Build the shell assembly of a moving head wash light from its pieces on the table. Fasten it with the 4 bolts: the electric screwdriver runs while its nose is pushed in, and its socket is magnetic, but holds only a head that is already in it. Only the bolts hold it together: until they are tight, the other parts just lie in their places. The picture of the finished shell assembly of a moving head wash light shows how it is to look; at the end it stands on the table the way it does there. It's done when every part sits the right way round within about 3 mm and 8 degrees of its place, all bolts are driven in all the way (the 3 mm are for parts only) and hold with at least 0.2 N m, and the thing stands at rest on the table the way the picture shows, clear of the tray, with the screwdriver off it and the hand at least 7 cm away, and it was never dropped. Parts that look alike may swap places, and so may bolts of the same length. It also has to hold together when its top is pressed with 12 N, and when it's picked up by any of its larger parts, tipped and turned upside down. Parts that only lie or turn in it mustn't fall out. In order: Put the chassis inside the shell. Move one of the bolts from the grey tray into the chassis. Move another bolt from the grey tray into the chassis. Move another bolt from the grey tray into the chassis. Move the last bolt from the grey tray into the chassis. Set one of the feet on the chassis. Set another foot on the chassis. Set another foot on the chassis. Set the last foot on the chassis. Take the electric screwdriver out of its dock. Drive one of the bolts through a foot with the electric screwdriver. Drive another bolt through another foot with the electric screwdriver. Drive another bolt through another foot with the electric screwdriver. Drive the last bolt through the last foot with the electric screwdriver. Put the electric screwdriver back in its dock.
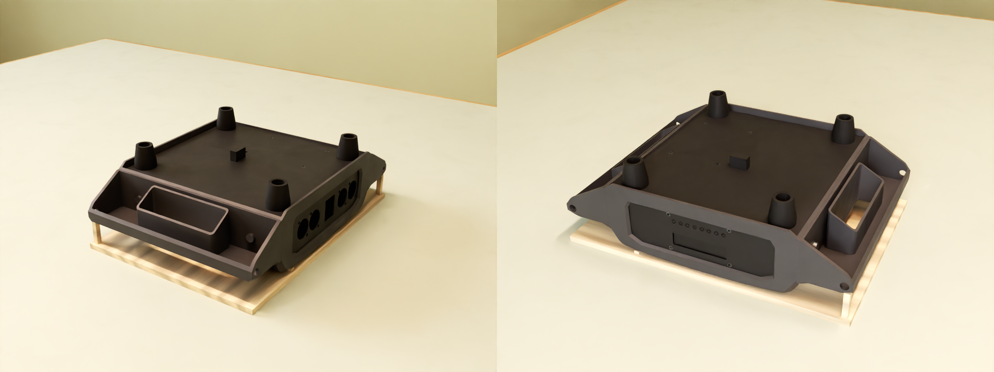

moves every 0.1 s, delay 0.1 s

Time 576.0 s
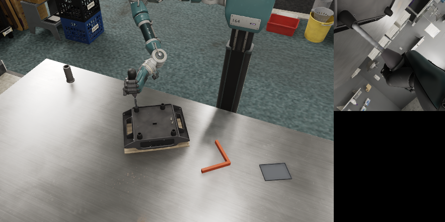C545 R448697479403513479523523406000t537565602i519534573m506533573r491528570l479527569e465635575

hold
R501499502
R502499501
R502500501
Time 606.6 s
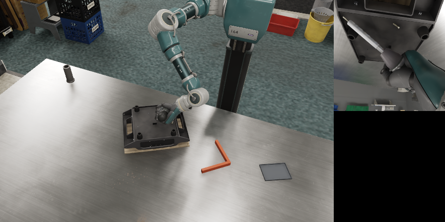C545 R483709461405505532495595470000t536564603i519534573m505533572r491528569l479528568e495637508

R492477488486505506500
R490481487484506507500
R489484487483506507500r498512482
R489484487482505507500
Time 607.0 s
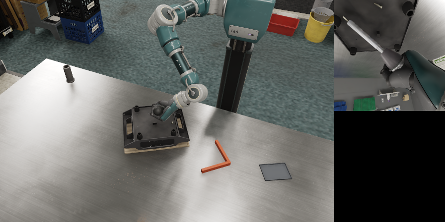C545 R478700456408505539483585450000t536564603i519534573m505533572r491528569l479528568e495632509

R490485487482505507500
R491485487482505507500
R492487488483505507500
R493488489483505507500e504500494
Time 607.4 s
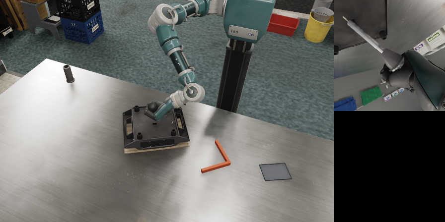C545 R474695451410506544472570434000t536564603i519534573m505533572r491528569l479528568e495632509

R494489489483505507500
R494489489482505507500l499513479
R494493490482505507500
R494492489482506507500
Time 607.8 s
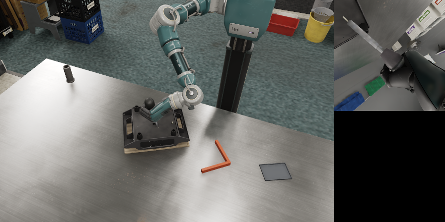C545 R471691446413508549460548422000t536564603i519534573m505533572r491528569l479528568e497632507

R496494490484505507500
R497496491486504506500
R498497495489503505500
R499496497492502503500r499512482
